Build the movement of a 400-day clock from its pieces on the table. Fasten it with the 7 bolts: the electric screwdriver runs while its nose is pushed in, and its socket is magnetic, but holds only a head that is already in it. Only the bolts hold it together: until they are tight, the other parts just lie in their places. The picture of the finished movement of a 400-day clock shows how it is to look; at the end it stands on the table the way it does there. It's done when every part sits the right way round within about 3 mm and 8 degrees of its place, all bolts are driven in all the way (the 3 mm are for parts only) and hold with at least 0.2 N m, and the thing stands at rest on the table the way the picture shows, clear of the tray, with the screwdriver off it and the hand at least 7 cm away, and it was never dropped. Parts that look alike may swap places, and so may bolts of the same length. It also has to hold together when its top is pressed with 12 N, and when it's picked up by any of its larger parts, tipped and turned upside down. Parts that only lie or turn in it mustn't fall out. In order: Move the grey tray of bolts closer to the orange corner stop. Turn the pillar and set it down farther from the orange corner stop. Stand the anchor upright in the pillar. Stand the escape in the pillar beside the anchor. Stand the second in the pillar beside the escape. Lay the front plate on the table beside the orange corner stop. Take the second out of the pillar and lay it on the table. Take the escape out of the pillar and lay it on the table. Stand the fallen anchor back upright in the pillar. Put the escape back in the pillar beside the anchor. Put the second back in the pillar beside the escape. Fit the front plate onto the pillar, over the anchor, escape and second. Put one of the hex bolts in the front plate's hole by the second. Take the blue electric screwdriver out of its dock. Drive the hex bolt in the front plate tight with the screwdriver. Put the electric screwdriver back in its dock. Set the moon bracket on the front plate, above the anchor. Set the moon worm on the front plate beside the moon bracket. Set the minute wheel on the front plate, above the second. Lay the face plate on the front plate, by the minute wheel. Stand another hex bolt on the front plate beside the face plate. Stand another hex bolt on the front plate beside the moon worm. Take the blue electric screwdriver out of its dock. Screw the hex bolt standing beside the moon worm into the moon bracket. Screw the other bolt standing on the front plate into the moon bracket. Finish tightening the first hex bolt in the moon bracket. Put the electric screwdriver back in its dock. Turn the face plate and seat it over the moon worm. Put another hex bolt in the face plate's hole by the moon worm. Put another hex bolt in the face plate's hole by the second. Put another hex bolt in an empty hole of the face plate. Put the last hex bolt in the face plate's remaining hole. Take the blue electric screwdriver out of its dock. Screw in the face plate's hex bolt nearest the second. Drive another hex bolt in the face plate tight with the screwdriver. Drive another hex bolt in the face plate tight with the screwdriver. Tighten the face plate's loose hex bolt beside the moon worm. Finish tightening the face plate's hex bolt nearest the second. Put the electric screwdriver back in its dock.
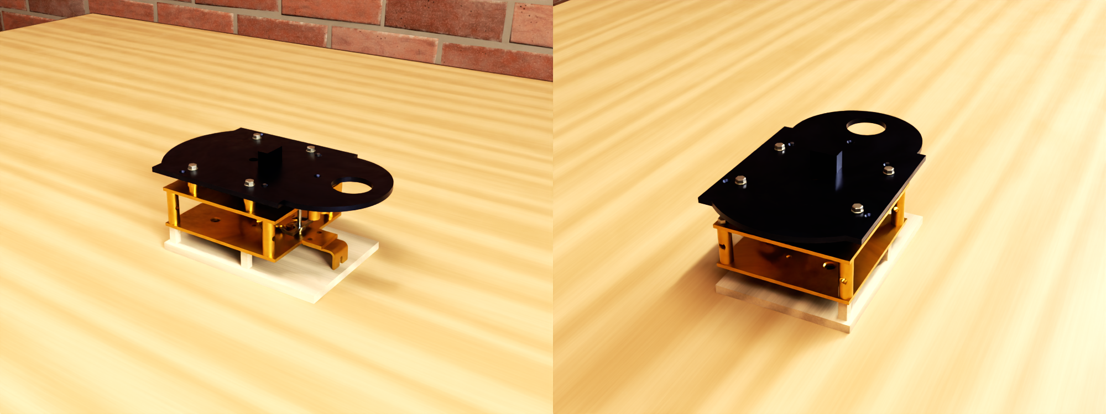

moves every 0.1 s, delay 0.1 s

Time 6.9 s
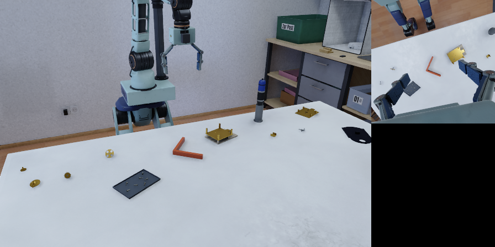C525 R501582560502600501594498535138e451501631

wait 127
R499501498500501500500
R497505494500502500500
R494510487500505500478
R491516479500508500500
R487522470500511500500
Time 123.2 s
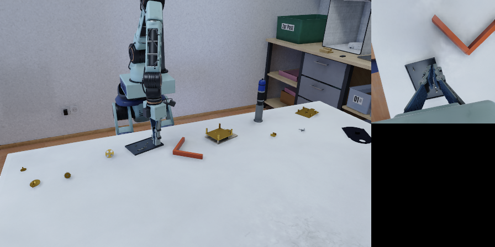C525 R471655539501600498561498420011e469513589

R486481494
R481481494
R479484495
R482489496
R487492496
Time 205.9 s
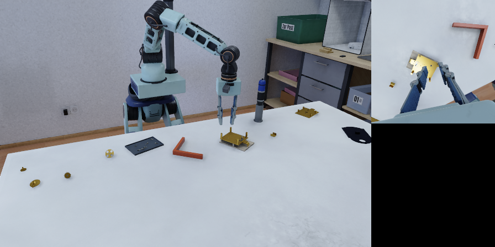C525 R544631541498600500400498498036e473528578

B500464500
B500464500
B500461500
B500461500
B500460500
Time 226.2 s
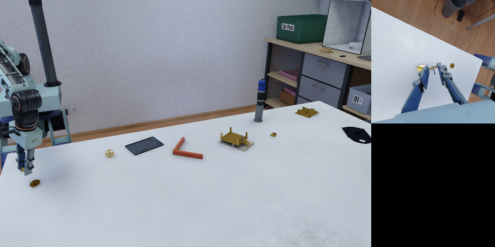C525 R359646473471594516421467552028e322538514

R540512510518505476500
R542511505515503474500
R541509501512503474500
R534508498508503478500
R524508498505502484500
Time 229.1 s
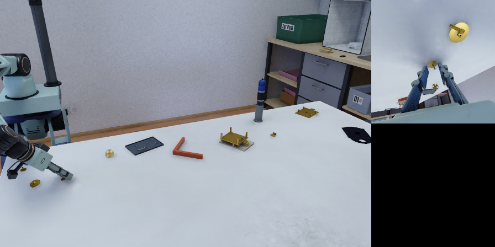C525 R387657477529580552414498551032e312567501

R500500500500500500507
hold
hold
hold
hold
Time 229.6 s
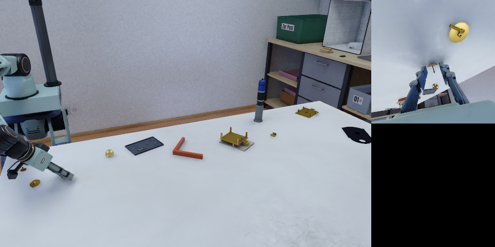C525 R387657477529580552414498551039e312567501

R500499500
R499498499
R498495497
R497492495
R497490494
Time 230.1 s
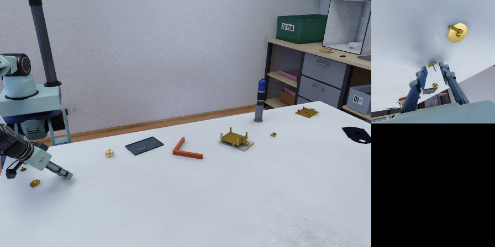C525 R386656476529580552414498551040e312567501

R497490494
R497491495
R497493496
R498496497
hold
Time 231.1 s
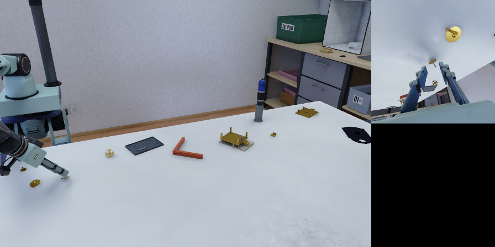C525 R385651474529580552414498551040e312565501

hold
hold
hold
hold
hold
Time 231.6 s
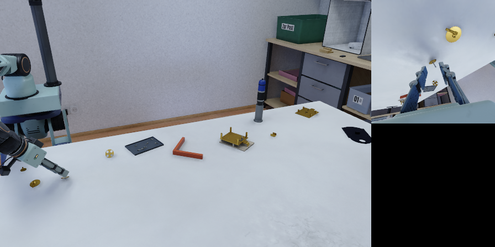C525 R385651474529580552414498551040e312565501

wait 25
R500497500
R501493501499501501496
R502486502496501503500
R502478503494501505500
R503470505490502507500
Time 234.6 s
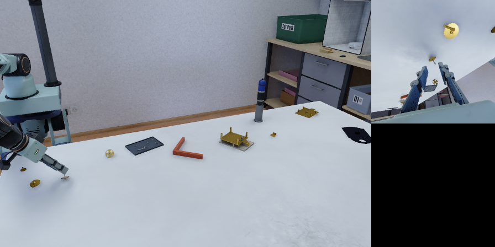C525 R385647474527583549415497552035e311561502

R503465508486504510500
R504466511483505513500
R506474512480505515500
R506485511480505514500
R506494510483505512500
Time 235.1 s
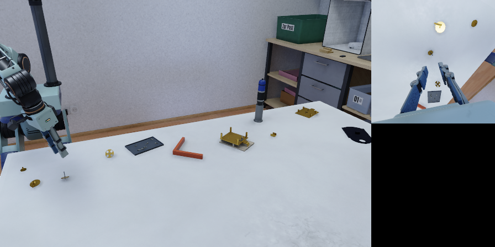C525 R388631480510598520420496560036e315533515

R504501507487504509500
R503505505491502505500
R501504503495500503500
R500501501499500501500
hold
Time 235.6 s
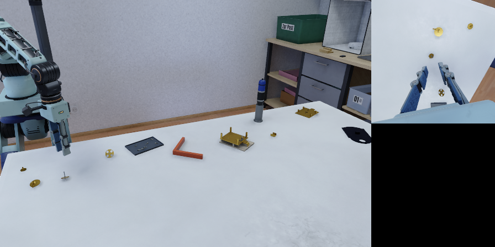C525 R389631483499600501423498564036e324523525

hold
hold
R500501500
R499501499
B500501500
R498500499
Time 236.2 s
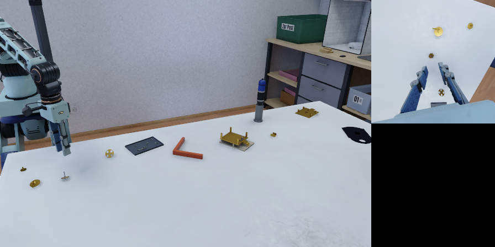C525 R389631483499600502423498564036e324523525

R498500500 B500502500
R498500499 B500503500
R498500499 B500504500
R497500499 B500504500
R496500499 B500504500
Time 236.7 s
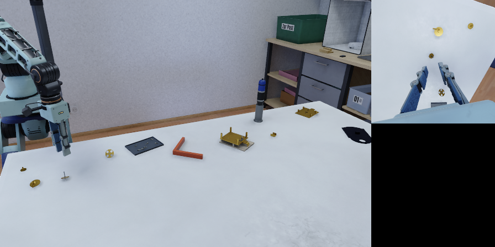C525 R389631483499600502423498564036e325523525

R496500499 B500504500
R495500498 B500505500
R494500498 B500506500
R494500498 B500506500
R494500498 B500506500
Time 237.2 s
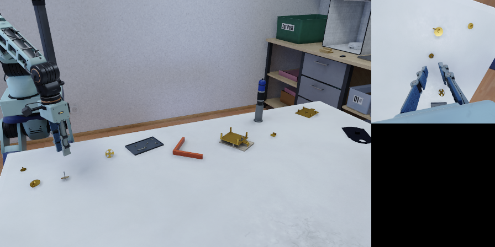C525 R389631483499600502423498564036e326522526

R493500497 B500507500
R493500497 B500508500
R493500497 B500509500
R492500497 B500509500
R491500497 B500509500
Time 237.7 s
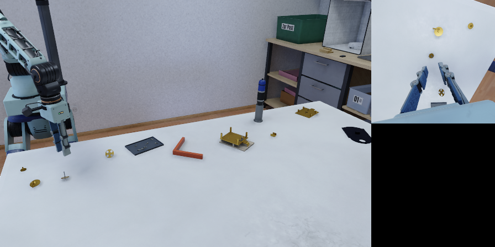C525 R390631483499600502423498564036e327522528

R491500497 B500509500
R491499497 B500510500
R490499496 B500510500
R490500496 B500511500
R490501496 B500511499
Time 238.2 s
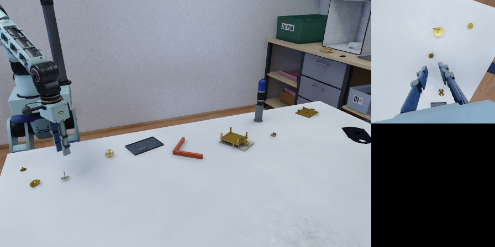C525 R389631483499600502423498564036e329521530

R489500496 B500512499
R489500496 B500512500
R489500496 B500512500
R488500496 B500513500
R487500495 B500514500
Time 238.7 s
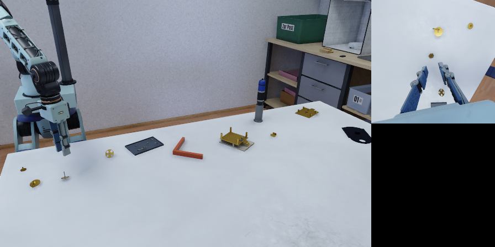C525 R389631483499600502423498564036e332520532

R488500495 B500514500
R488500495 B500514500
R487500496 B500513500
R486500495 B500514500
R486500495 B500515500
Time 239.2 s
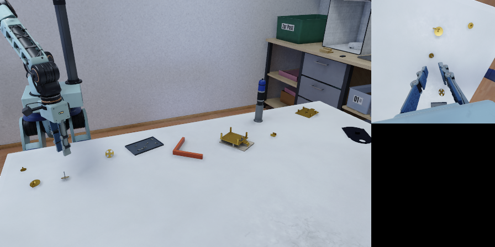C525 R389631483499600502423498564036e335519535

R487500495 B500516500
R487500495 B500515500
R485500494 B500515500
R485500495 B500516500
R486500495 B500516500
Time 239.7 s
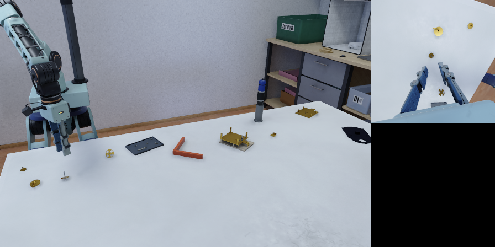C525 R389631483499600502423498564036e338519538

R486500494 B500516500
R484500494 B500516499
R484500494e489501499 B500517499
R485500494 B500517500
R484500494 B500518500
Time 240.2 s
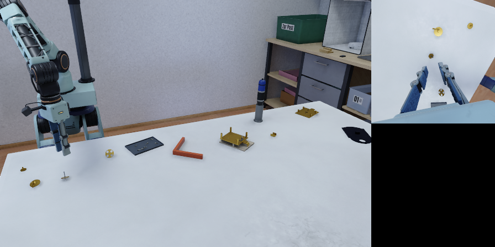C525 R389631483499600502424498564036e342519542

R484500494 B501517500
R484500494 B500517500
R483500494 B500517500
R484500494 B500518500
R484500494 B500518500
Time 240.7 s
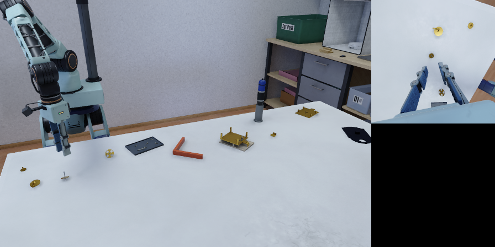C525 R390631483499600502424498564036e346519545

R484500494 B500517500
R483500494 B500517500
R483500494 B500518500
R484500494 B500518500
R484500494 B500518500
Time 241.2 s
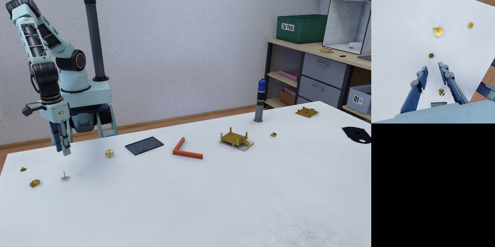C525 R390631483499600502424498564036e351519548

R484500494 B500518499
R484500494 B500518499
R484500494 B500518500
R485500494 B500517500
R483500494 B500517500
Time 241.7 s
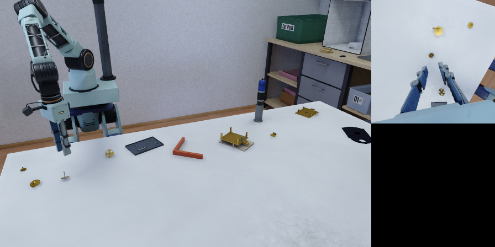C525 R390631483499600502424498565036e356520552

R483500494 B500517500
R484500494 B500518500
R485500494 B500518500
R485500494 B500517500
R484500494 B500516500
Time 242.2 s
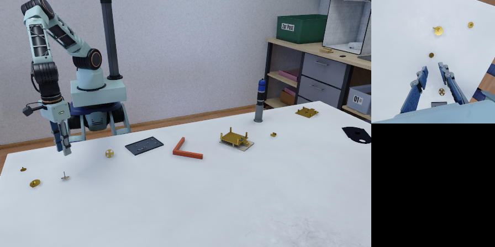C525 R390631483499600502424498565036e361522555

R485500495 B500516500
R484501495 B500516500
R486500494 B500516500
R485500494 B500516500
R486500495 B501516499
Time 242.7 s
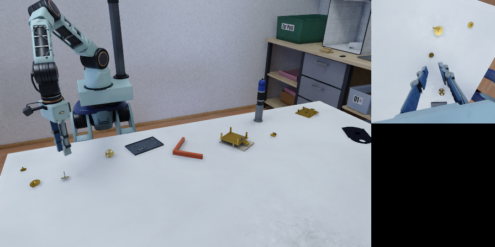C525 R390631483499600502424498565036e366523557

R485500495 B501516499
R486500494500499501500 B500515500
R487500495 B499514500
R487500495 B500515500
R487500495 B500514500
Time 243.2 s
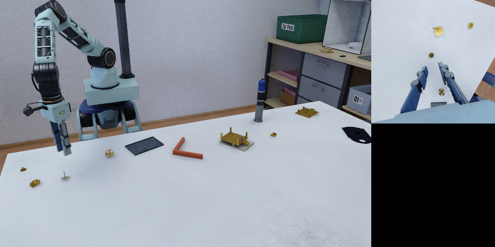C525 R390631483499600502423498564036e371525560

R487500495 B500514500
R487500496 B500513500
R489500496 B500513500
R489501495 B500513500
R488500495 B500513500
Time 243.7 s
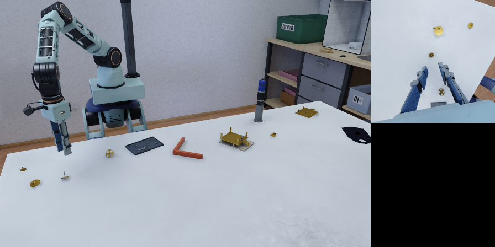C525 R390631483499600502423498564036e376527562

R488500496 B500512500
R489500496 B500512500
R489500496 B500511500
R490500497 B500511500
R491500497 B500510500
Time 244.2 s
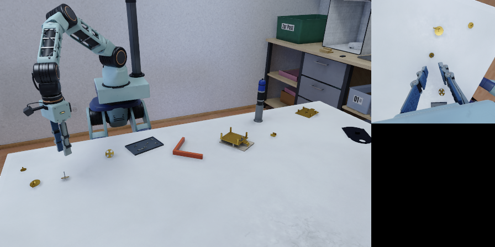C525 R390631483499600502423498564036e380529563

R491500496 B500510500
R491500496 B500510500
R491500497 B500509500
R493500498 B500508500
R493501498 B500508500
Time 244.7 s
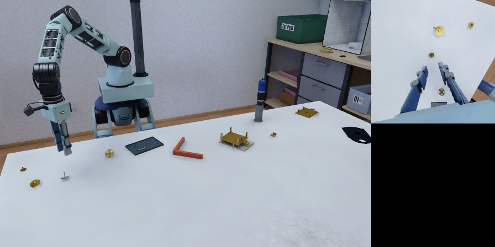C525 R391631483499600502423498564036e383531564

R492500497 B500508499
R493500497 B500508499
R494500497 B500507500
R495500498 B500506501
R495500498 B500505500
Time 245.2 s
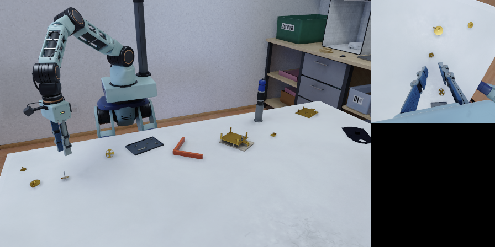C525 R390631483499600502423498564036e386533565

R495500498 B500505500
R496500498 B500505500
R497500499 B500504500
R497500499 B500503500
R497500499 B500503500
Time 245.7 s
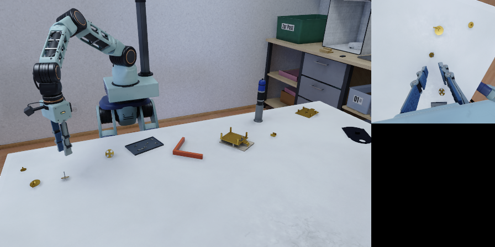C525 R391631483499600502423498564036e387534566

R498500499 B500503500
hold
R499500500 B500501500
R498500500
R499500500
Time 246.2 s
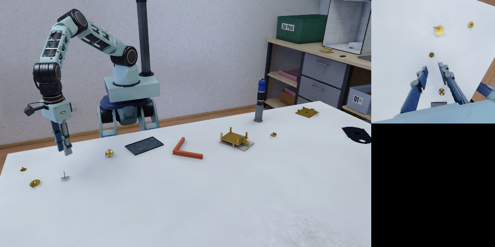C525 R391631483499600502423498564036e388534566

hold
hold
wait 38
R500501500499501500500
R499502501497505499500
R497504503494510498479
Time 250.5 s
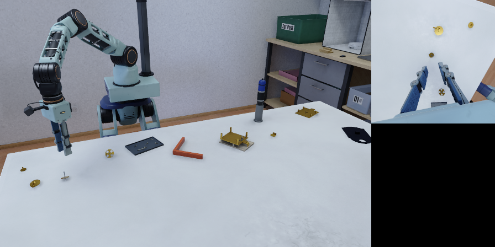C525 R391631483499600501424498564036e388534566

R495508504491516496500
R495511504488521493500
R495513505486525491500
R494515505486526490500
R495518503488521491500
